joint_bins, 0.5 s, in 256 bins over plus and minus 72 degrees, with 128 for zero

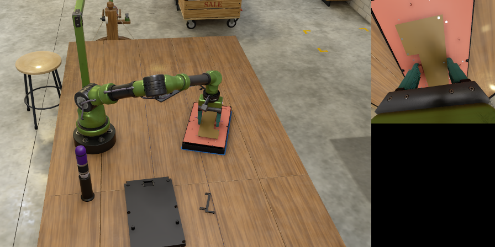R joints 37 63 67 89 -84 84 -56, 477 27 800, -1 1 -100, -95 31 1, 66. Camera 143 -1389 1902, 13 78 -61, 99 -14 3

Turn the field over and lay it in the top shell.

127 128 128 127 128 128 128 153
